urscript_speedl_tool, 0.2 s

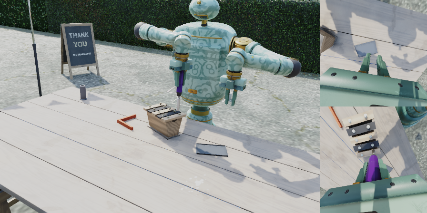R 116 406 1321, 0 100 0, 80 1 60, 28. L 347 453 1207, 0 100 0, 85 0 -53, 20. Base. Camera 692, 2 38 93, 100 -4 0

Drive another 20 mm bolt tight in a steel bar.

speedl(in_tool([0.075, 0.001, 0.000, 0.00, 0.00, 0.00]), a=5) # right
rq_move(255) # right
speedl(in_tool([0.000, 0.000, 0.000, 0.00, 0.00, 0.00]), a=5) # left
rq_move(208) # left
set_base([0.000, 0.000, 0.00])
